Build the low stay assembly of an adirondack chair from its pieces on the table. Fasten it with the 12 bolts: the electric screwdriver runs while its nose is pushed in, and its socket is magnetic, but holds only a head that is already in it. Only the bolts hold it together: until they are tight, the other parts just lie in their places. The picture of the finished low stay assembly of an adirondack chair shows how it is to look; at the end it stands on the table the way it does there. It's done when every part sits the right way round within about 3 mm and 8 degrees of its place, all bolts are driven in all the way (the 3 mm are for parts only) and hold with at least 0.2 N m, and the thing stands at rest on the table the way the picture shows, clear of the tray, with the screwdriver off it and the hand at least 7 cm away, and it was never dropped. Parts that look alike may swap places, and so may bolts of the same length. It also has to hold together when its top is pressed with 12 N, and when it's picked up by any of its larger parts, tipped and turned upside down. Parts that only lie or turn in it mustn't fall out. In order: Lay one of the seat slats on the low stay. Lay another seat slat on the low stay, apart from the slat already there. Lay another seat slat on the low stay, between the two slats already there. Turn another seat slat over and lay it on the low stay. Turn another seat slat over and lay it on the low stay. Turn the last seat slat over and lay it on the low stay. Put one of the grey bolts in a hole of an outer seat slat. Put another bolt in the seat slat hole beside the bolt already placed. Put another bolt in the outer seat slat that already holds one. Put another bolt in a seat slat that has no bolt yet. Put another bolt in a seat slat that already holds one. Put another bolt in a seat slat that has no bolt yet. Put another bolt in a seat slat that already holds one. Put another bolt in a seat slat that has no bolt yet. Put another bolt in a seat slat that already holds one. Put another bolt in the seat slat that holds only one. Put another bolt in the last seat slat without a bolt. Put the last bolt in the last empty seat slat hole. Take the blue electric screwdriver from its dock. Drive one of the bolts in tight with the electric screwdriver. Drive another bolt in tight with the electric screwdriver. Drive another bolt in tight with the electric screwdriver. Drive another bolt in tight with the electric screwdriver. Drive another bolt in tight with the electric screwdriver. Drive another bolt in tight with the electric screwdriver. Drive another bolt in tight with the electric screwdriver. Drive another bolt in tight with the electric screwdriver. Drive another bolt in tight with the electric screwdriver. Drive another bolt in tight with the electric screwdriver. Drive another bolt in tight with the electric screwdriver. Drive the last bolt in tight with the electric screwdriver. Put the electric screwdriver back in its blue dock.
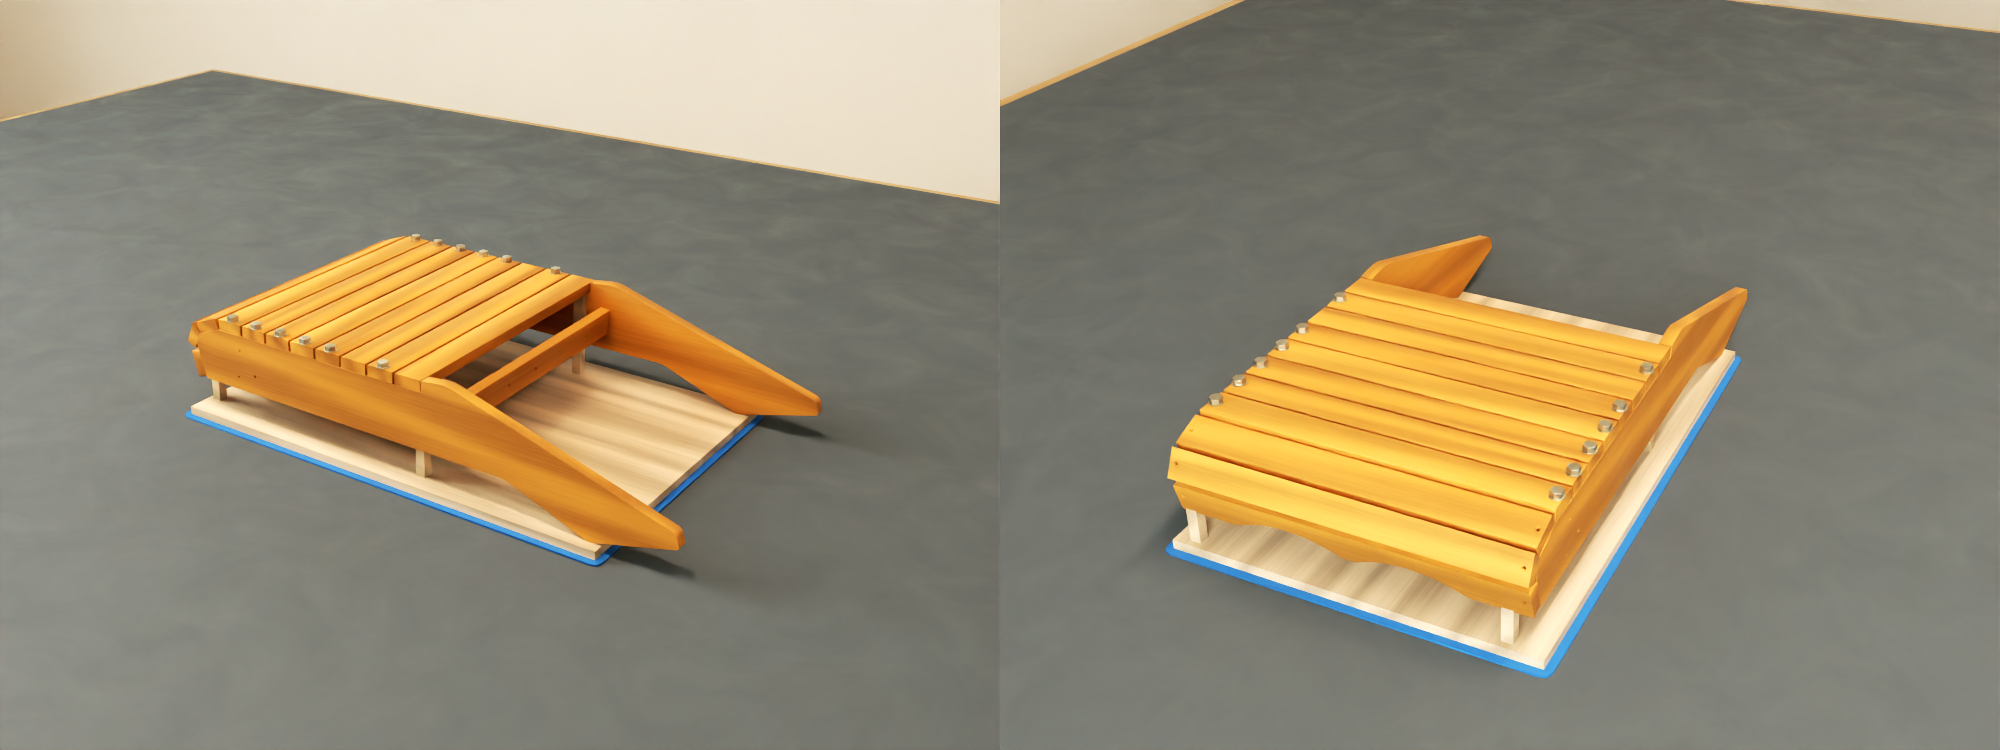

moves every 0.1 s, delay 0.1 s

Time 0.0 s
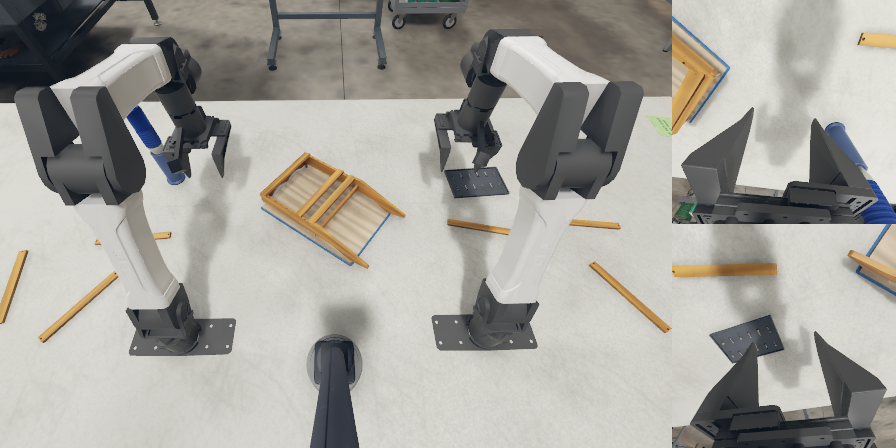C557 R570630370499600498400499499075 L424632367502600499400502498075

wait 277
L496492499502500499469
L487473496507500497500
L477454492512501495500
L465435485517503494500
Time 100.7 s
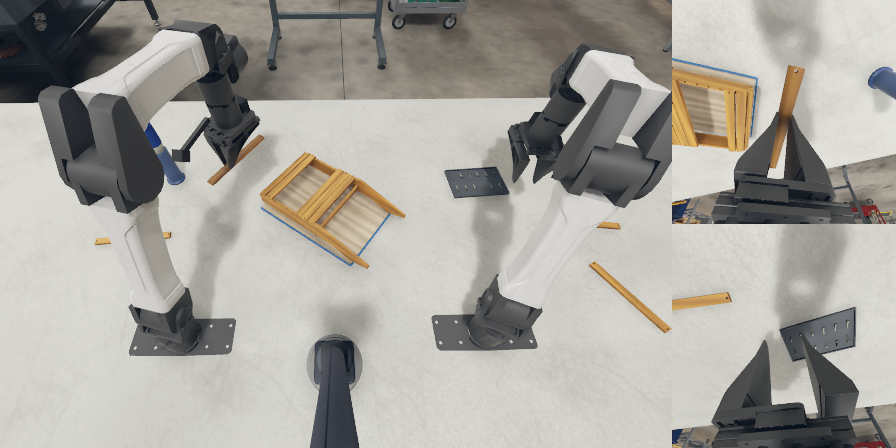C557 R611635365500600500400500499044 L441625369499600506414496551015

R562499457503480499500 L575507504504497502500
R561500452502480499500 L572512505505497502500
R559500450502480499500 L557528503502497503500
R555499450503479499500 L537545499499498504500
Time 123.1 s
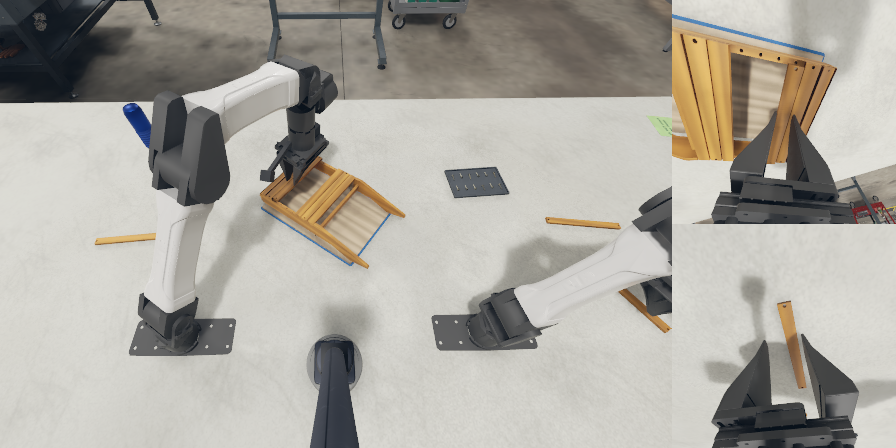C557 R661650298499600500414499449044 L472639370491599507416489553020

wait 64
L499500500500500500480
L502493502500501499500
L506485504500502497500
L520484523506502489500
L537490548516503480500
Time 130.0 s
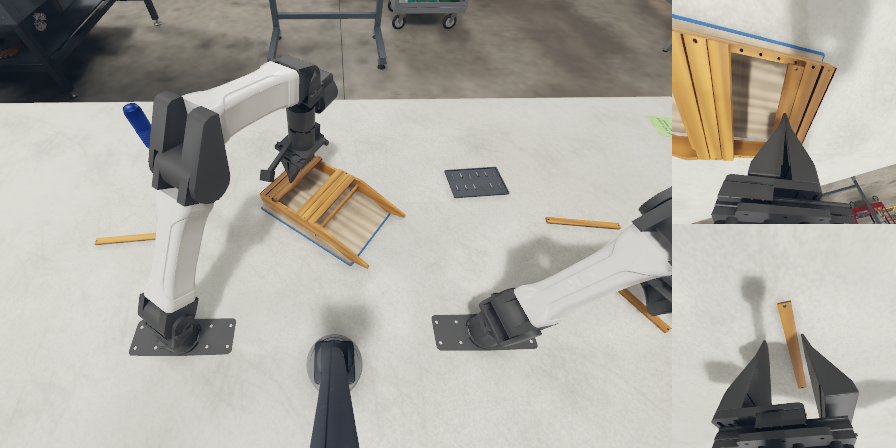C557 R661650298499600500414499449044 L472638370492599508416489553000

L548498563521504475500
L552505571523505474500
L549507569522505476500
L544505561520505479500
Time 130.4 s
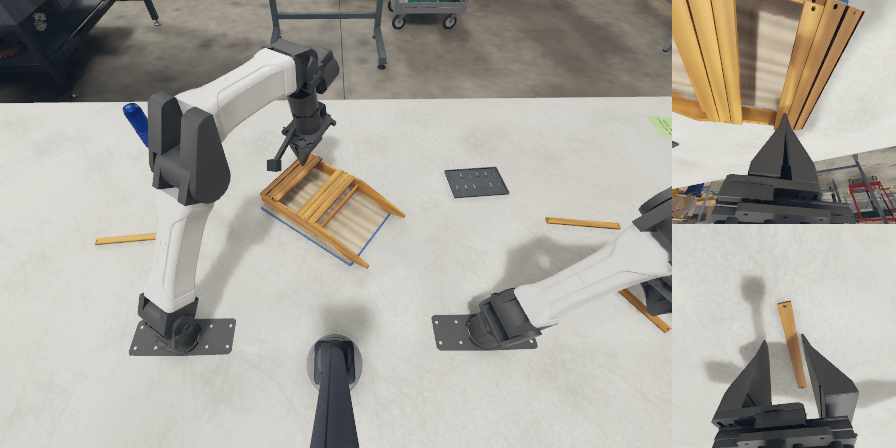C557 R661650298499600500414499449044 L482634383510597523415496553000

L533510544514504485500
L520518527507502491500
L510523515502501497500
L502525508499500500500
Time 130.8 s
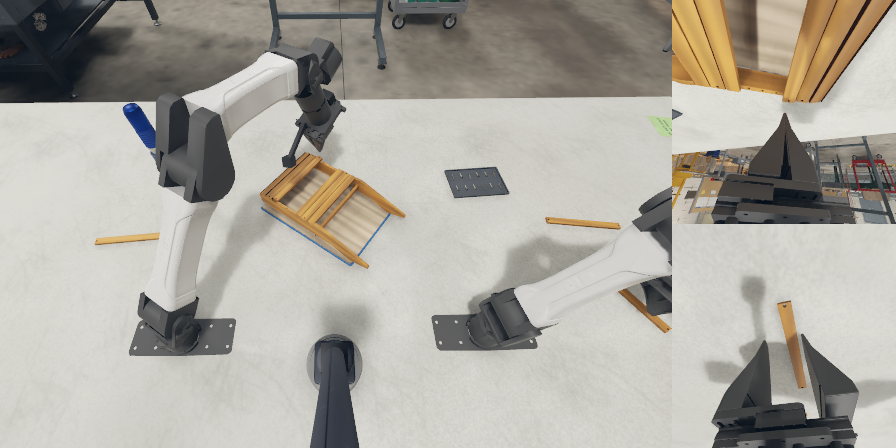C557 R661650298499600500414499449044 L490635393523591535416500555000

L498520503
L497511501498500501500
L497505501
hold
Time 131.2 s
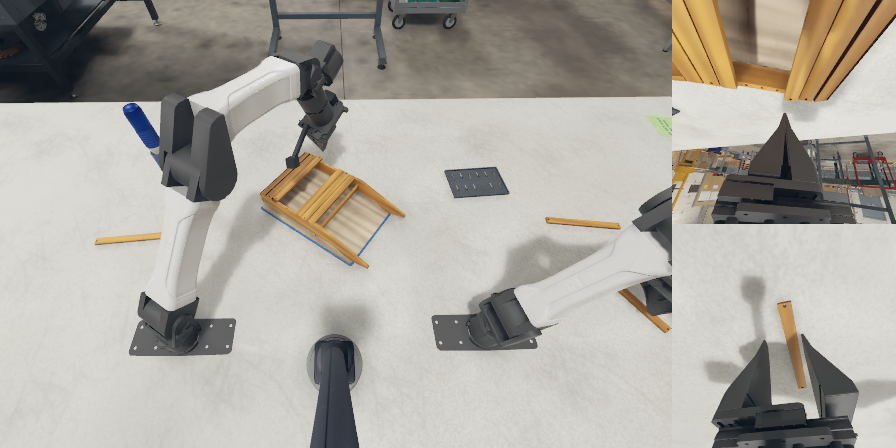C557 R661650298499600500414499449044 L491637395524590536416500555000

L497504501
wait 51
L499512500497500502500
L500521499496500503500
L500526498495500503500
L500527498
L500519499
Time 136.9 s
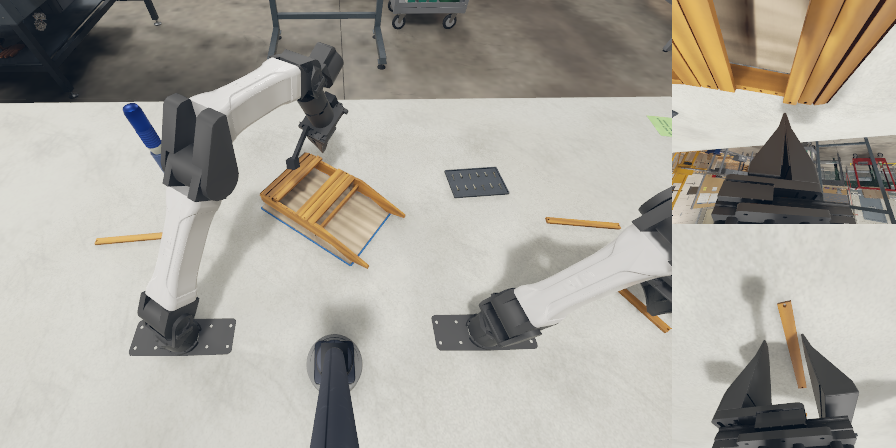C557 R661650298499600500414499449044 L491640395523591535416500555000

L500506501499500501500
L500500501
L500500501500500500500
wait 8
L500500501
L496494499500499500500
L492488497501499500500
L490488496
L490490494500499500500
L493495495
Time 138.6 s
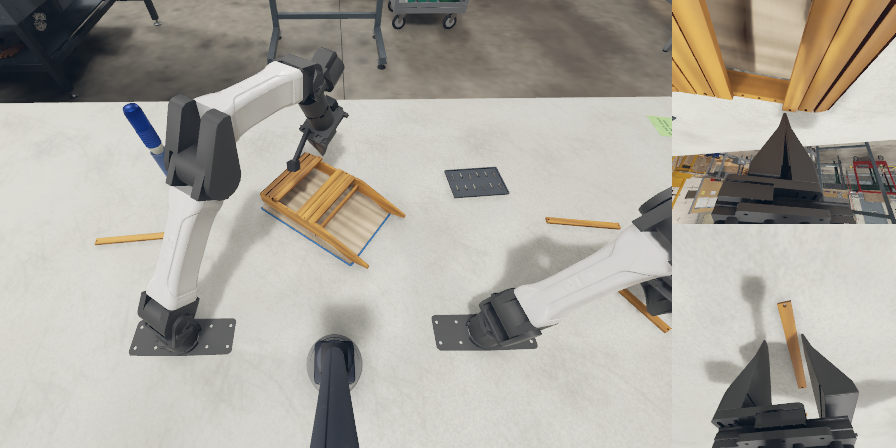C557 R661650298499600500414499449044 L491640395522591534416500554000

L497498498500500500500
L499499499
L499499499
L499499499
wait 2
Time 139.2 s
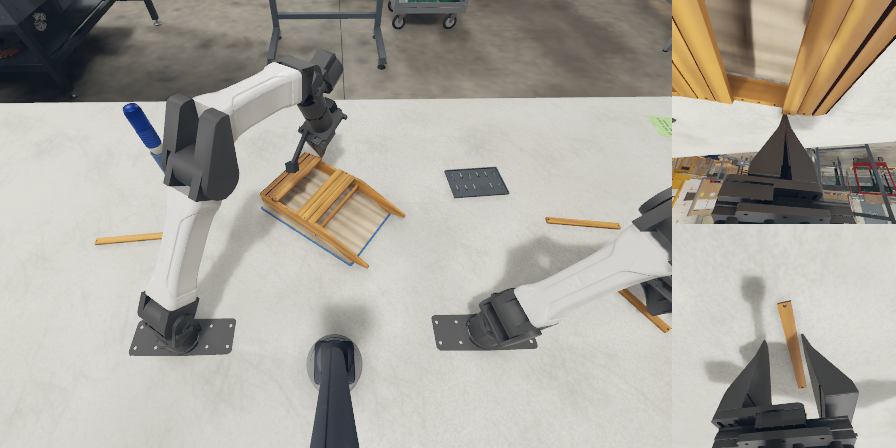C557 R661650298499600500414499449044 L490641394522592533416500554000

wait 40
L499497499
L498490497501500499500
L497485496502500499500
hold
L497488496501500499500
L498494497500500500500
L499500499
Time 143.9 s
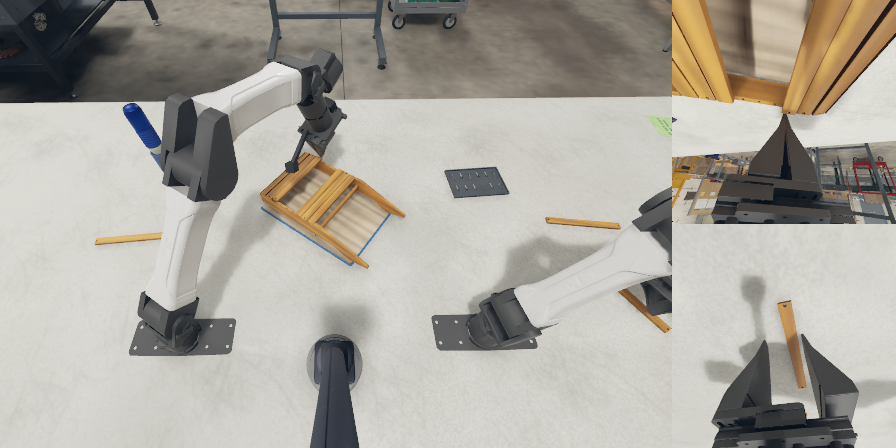C557 R661650298499600500414499449044 L490640393522592534416500554000

hold
hold
hold
hold
L499500499
hold
hold
hold
hold
hold
hold
hold
L498495498
L498488496501500499500
L497487495
L497488495
L498493496500500500500
L500499498
L500501498
L500501499
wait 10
L499498497
L497492494
L497491493501500500500
L499497496500500500500
L500501497
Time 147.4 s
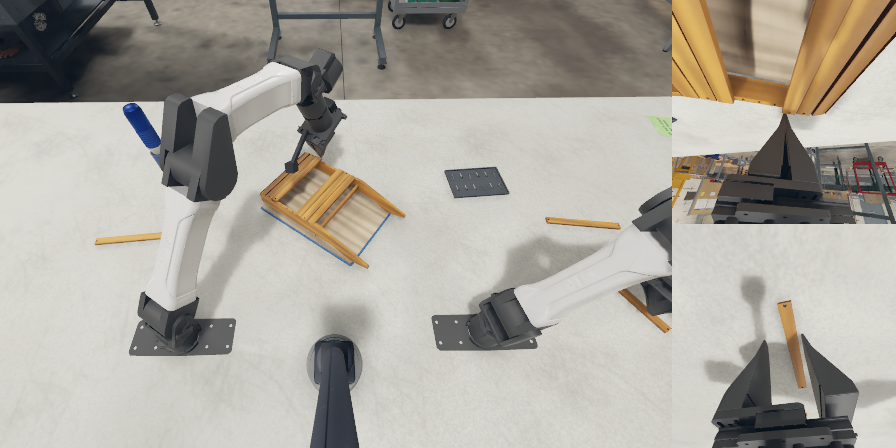C557 R661650298499600500414499449044 L490640393522592534416500555000

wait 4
L499501498
hold
hold
hold
L500501498
hold
hold
hold
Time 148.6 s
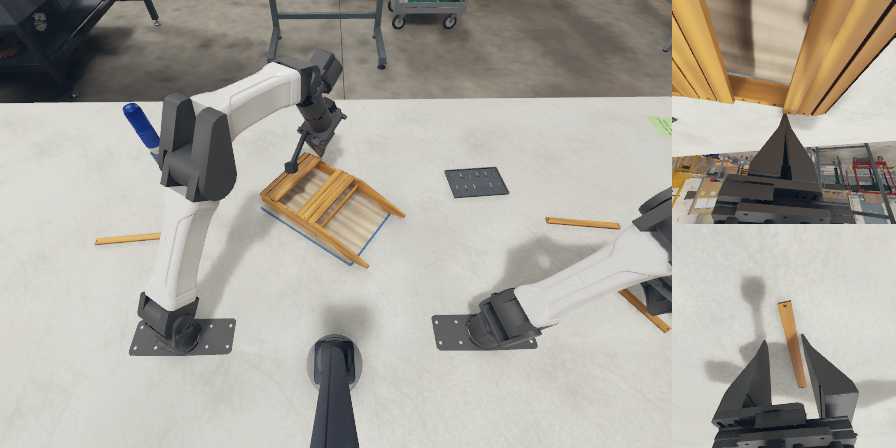C557 R661650298499600500414499449044 L490641393522592534416500555000

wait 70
L499496498
L499486497501500499500
L499480496502500499500
L498481496
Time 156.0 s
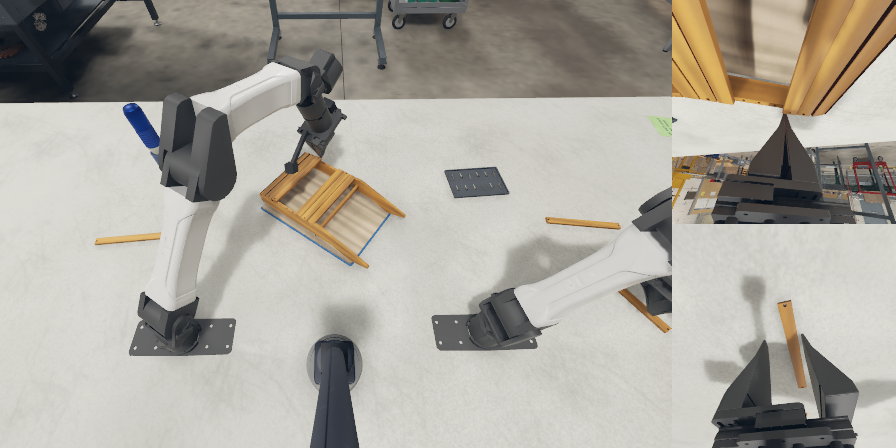C557 R661650298499600500414499449044 L490641393522592534416500555000

L498486496501500499500
L499493497501500500500
L500499498500500500500
L501500498
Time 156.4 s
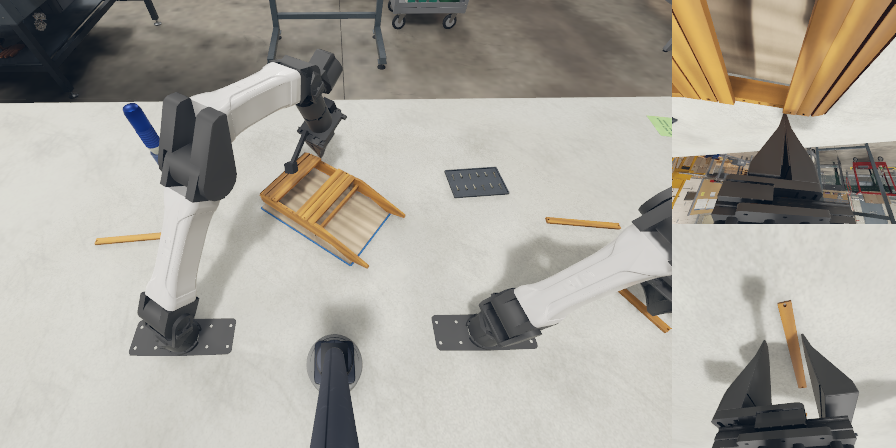C557 R661650298499600500414499449044 L490640393522592533416500555000

hold
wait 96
R499499502500501500488
R495502505499501499500
R488506508496501497500
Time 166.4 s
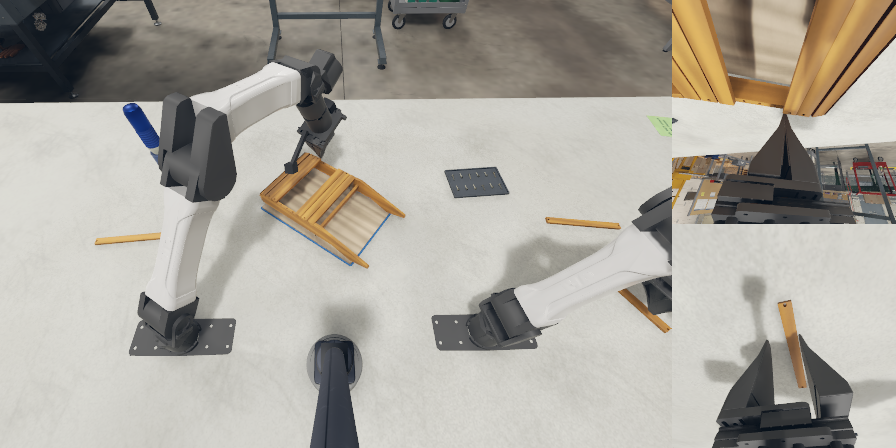C557 R661650298499600500414499449032 L490641392522592533416500555000

R485510510
R485512510496500498500
R491512506498500499500
R499513501499501500500
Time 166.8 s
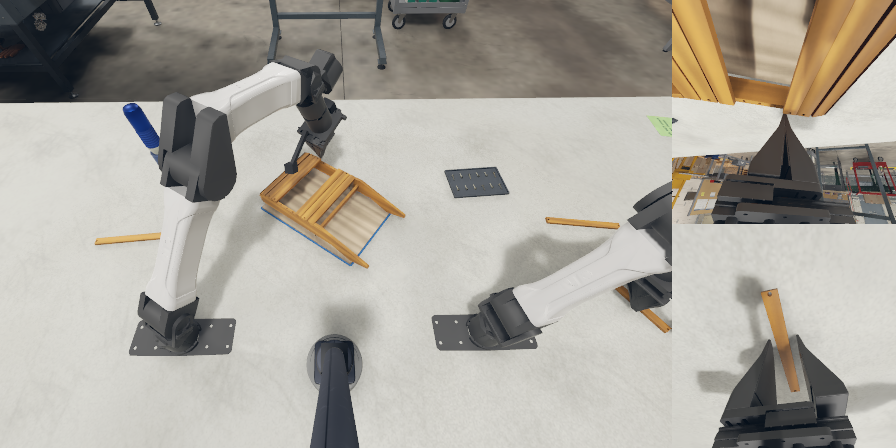C557 R656655301496600497415495448032 L490641392522592533416500555000

R503507498500501499500
R505500499500501498500
R505498500500500497500
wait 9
R506498499
R511492497500501494500
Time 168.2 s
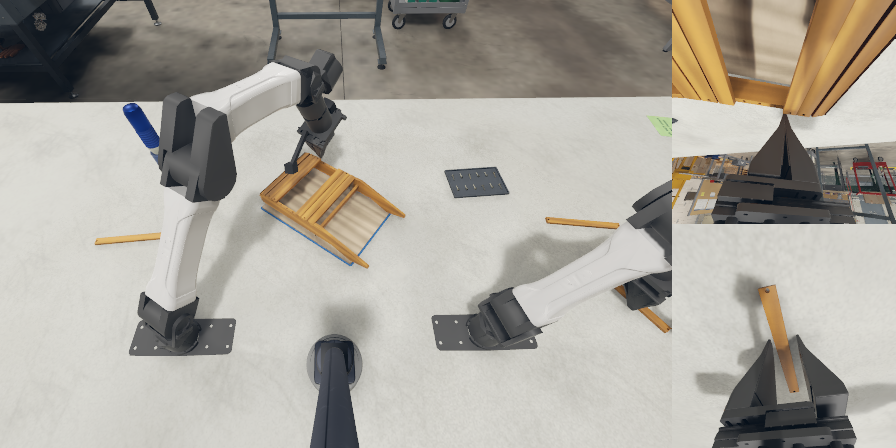C557 R656655301497600497415496448032 L490641392522592533416500555000

R516487494499502491500
R511490495499501493500
R505495498500501497500
R502497500500500499500
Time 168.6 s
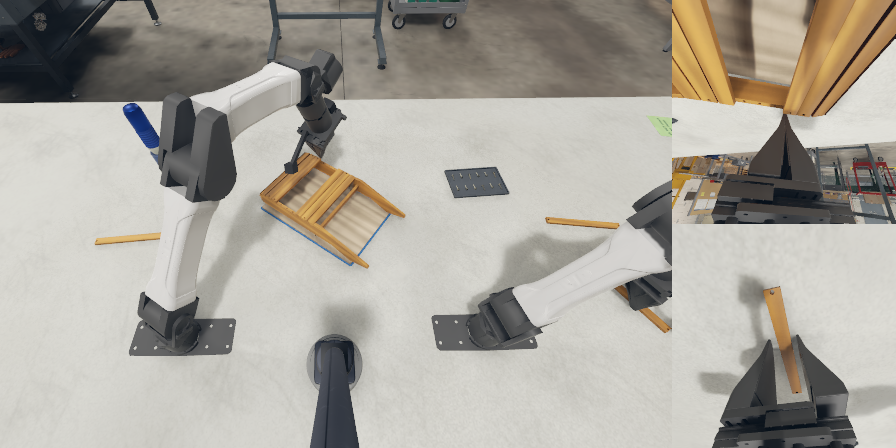C557 R657655301499600497415497448032 L490641392522592533416500555000

hold
R500497500
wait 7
R501497500500500499478
hold
hold
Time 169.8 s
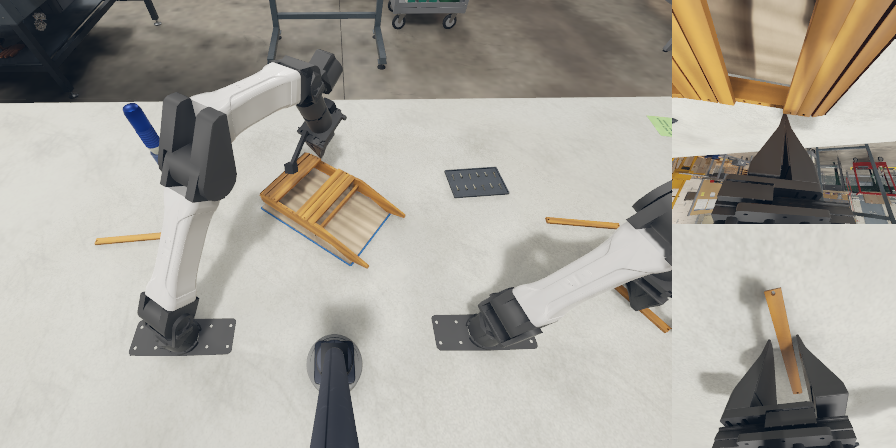C557 R657655301499600497415497448023 L490641392522592533416500555000

hold
hold
R501497499500500499494
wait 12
R500486503501500499500 L500495499499500501500
R498467508503499498500 L500488499498500501500
R502454522506498495500 L498468496498499500540
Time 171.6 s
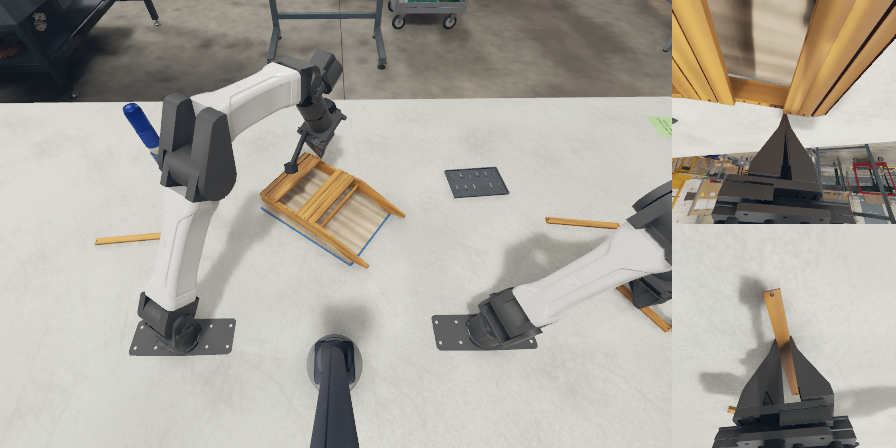C557 R657655301498600497415497448015 L490641392522592533416500555000

R511448541512497488500 L497441492500497495540
R516456562518494482500 L500431484498492487540
R512477580523492480500 L508438473493486477520
R505494589526491482500 L514437462488481467500
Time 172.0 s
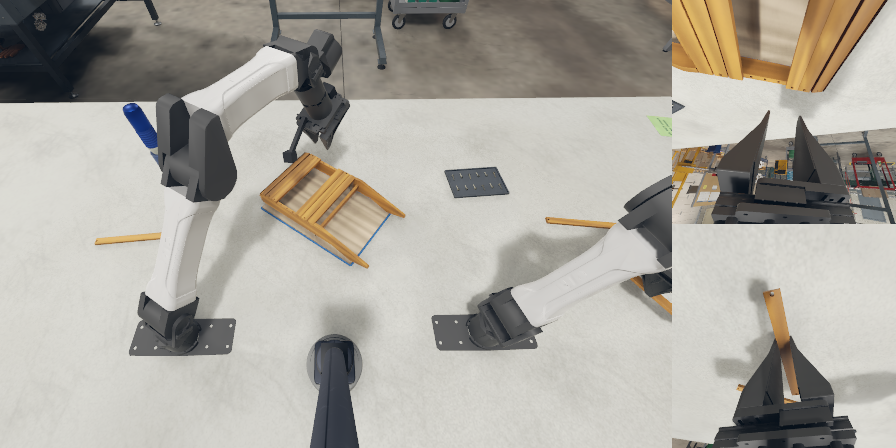C557 R659644310507600504417508444015 L491629393525590535415503553044

R502500592527490483500 L518428456487478459500
R496496591528490485500 L519424452486478456500
R495486591529490484500 L520421453487480456500
R491474591531489484500 L519421454486483457500
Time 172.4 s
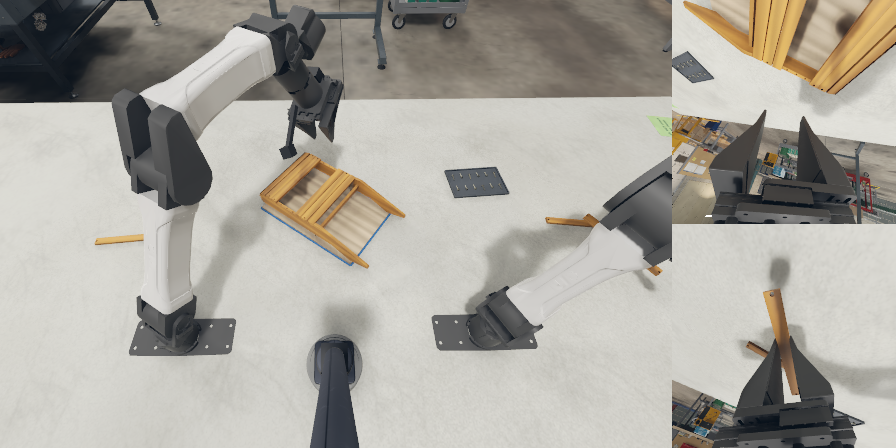C557 R658646333517596524426528438015 L492613381544584532412533536044

R486466591532488486500 L515423453485486459500
R479465589532487488500 L510427451484489461500
R472467587531486491500 L504431449483491463500
R465469582531485493500 L501434445482493465500
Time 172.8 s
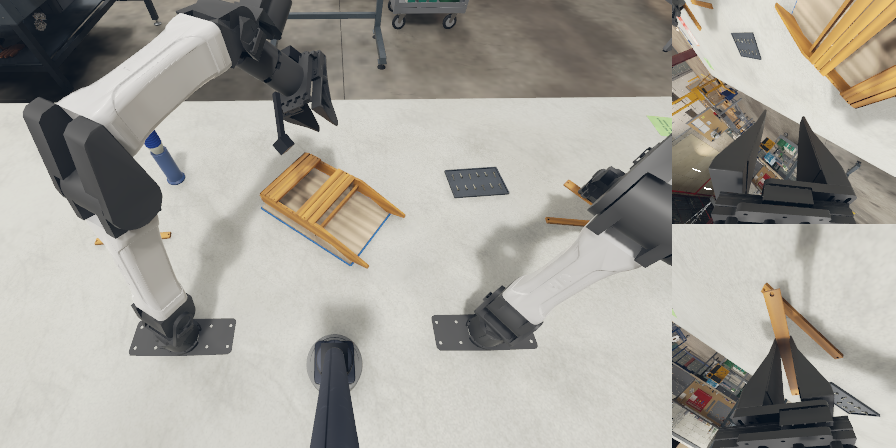C557 R654642353522586545437548439015 L495597370564571531423560521044

R458469578530484494500 L500435441481495466500
R453465573530484496500 L499438437480498467500
R449460569530483496500 L497442434479500468500
R445456565530482497500 L501452438480502471500
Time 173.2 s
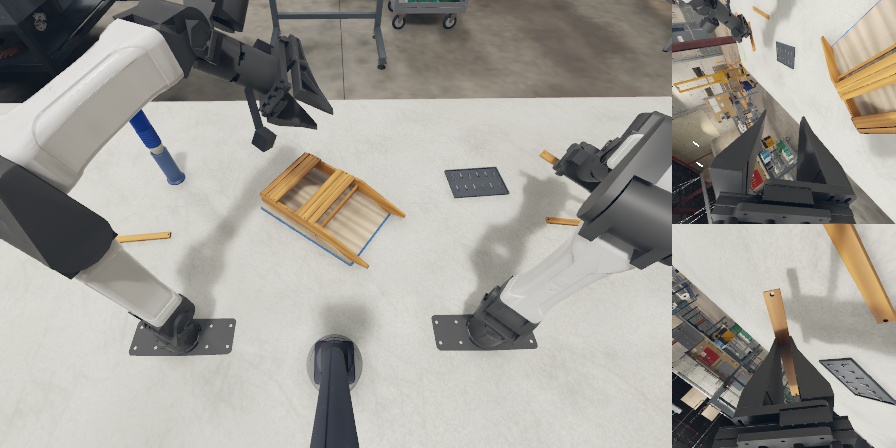C557 R643637373518573566449564443015 L494581355579555527442581506044

R441454559530482498500 L512463447483503475500
R436454552530481499500 L521480467488502482500
R432454545529480501500 L526499492494499491500
R428453539528479502500 L525510508498498498500
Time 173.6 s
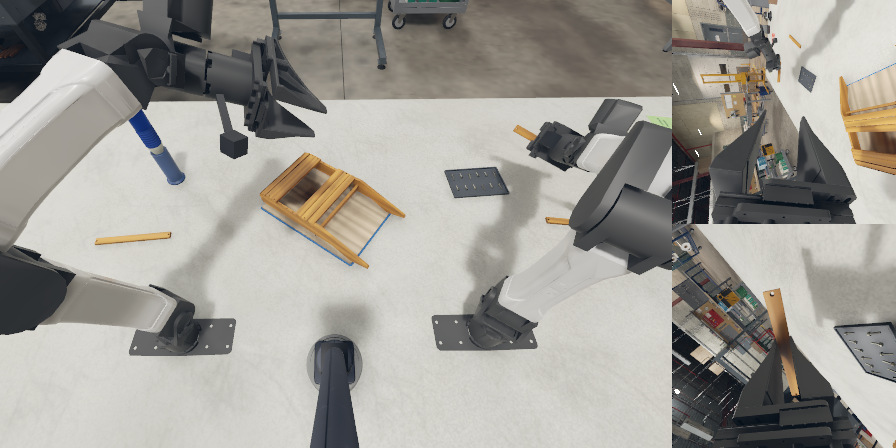C557 R628629390506556582460577451015 L494571340590539519461592494044

R425452534527478502500 L518512514
R423450529527478503500 L510509514501497501500
R420450523527477503500 L503503508502498500500
R419450517526477504500 L499497502502500500500
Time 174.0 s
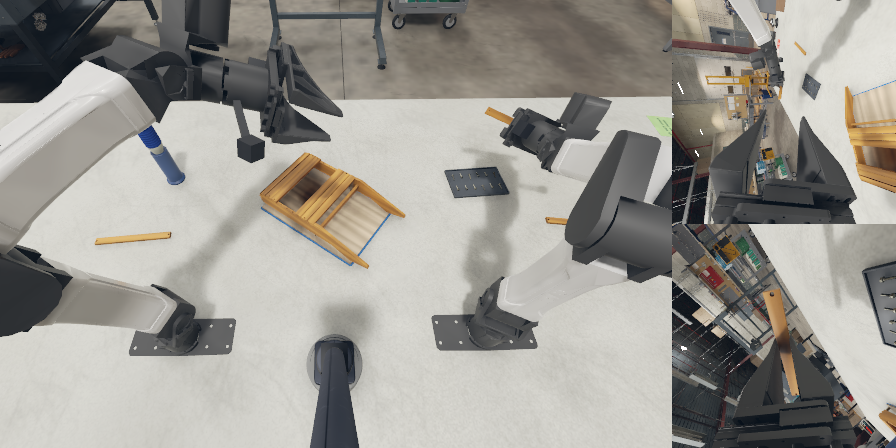C557 R608621399489539592467586460015 L500572340591537518463593493044

R419450510525476505500
R419449503525476505500
R418448496524476506500
R418448488524475506500
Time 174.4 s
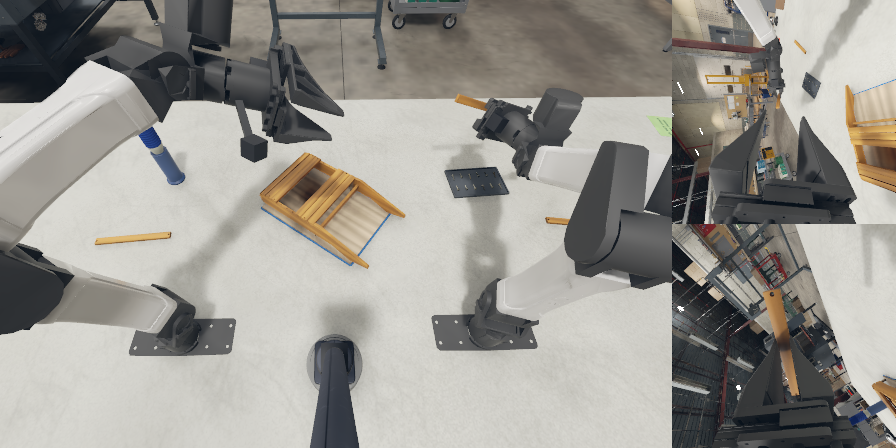C557 R586611404468521593471591470015 L500572340591537519463593493044

R419449483523475506500
R421451476522474506500
R423454470522474506500
R424457464521474506500
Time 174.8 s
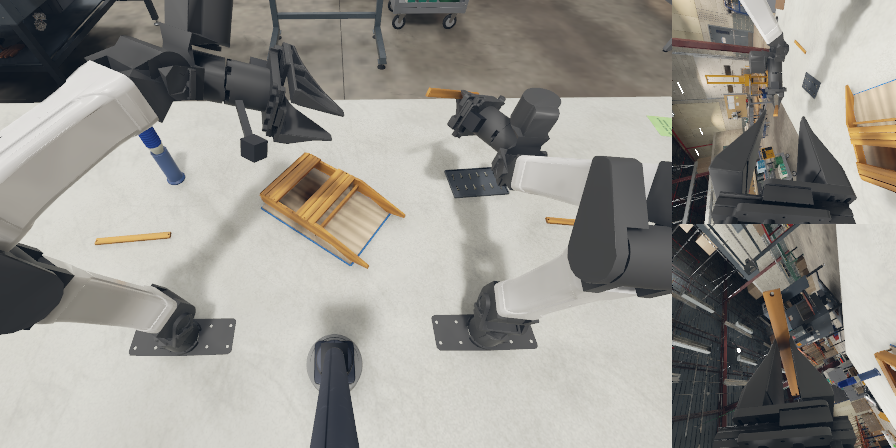C557 R565601401448503585473594480015 L500572340591537519463593493044

R424459459521473506500
R428459453520473506500
R434458447520473506500
R439459440520473506500
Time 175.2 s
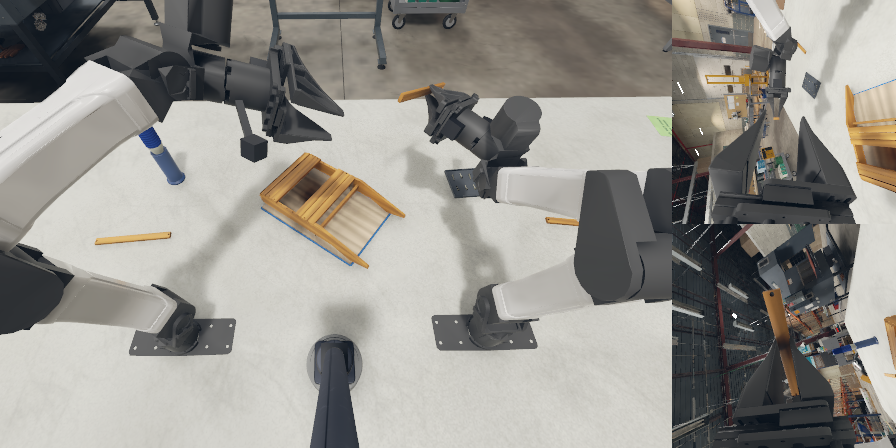C557 R541592392428486568472595489015 L500572340591537519463593493044

R442460434520473507500
R444463429520472506500
R447466425519471506500
R454468429517475506500
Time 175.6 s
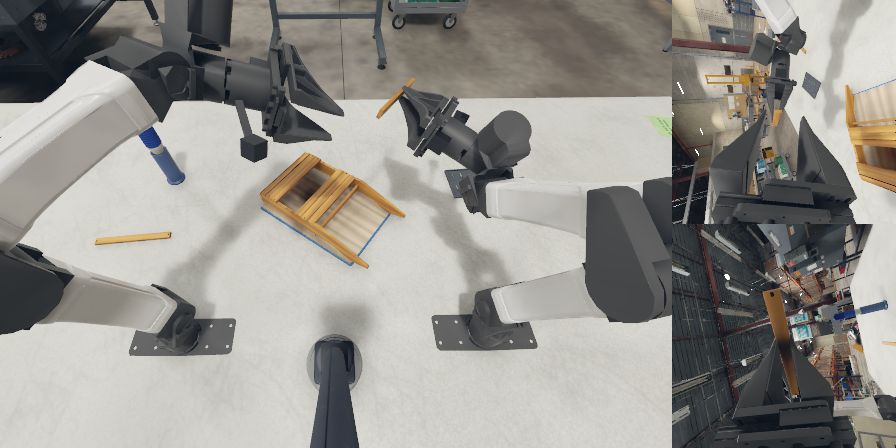C557 R527585378416475549469595495015 L500572340591537519463593493044

R462471441515482505500
R469473458
R476477478507496503500
R483482494
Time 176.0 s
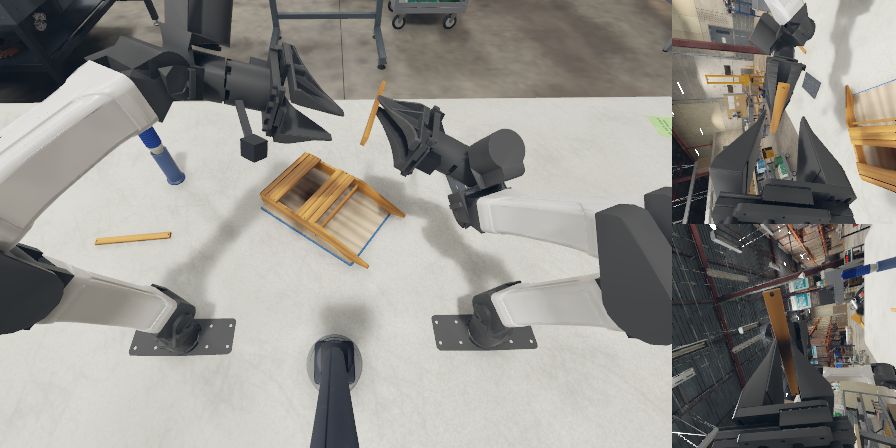C557 R513577360409466524465594500015 L500572340591537519463593493044

R489487503
R495491506501504500500
R499496504500502500500
R501501503
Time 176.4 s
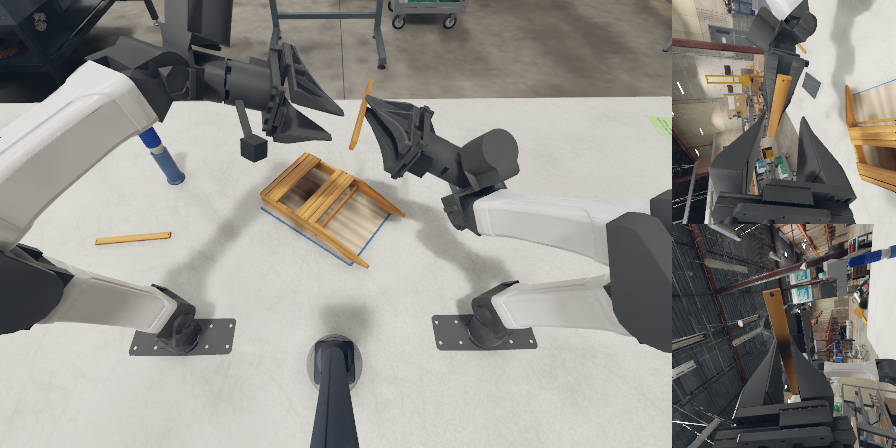C557 R509575359409465524464593502015 L500572340591537519463593493044

hold
R502499501500501500500
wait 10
L502497500502500499496
L513495505502498499500
L524494510502497498500
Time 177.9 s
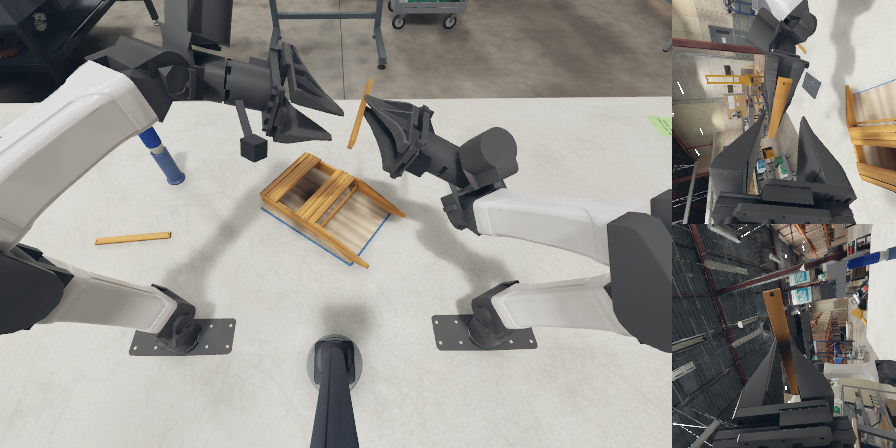C557 R510575359409466524465594501015 L500572340591537519463593493040

L527499511501496499500
L525505511500497500500
L517504511
hold
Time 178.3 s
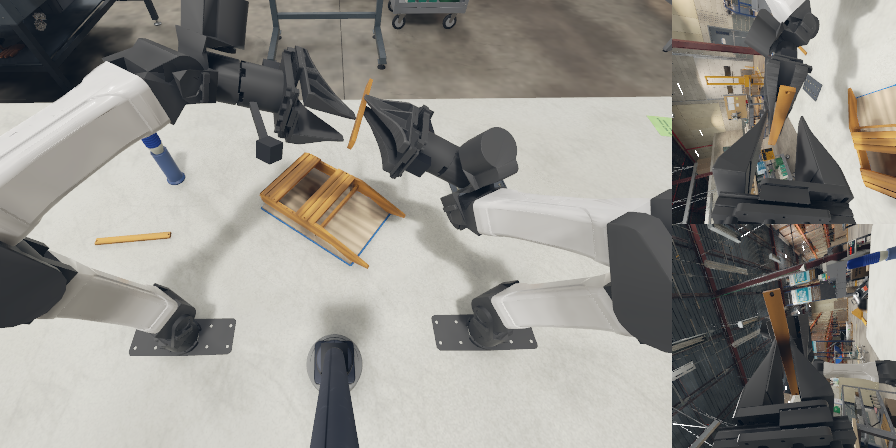C557 R510575359409466524465594501015 L505574340591538518463593493040

L503496505501499499500
L500494502501500499500
hold
L499494501
hold
hold
hold
L500494500501501499500
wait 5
L500488499503500497500
L499480497504499495500
L499483498
L500491499502500498500
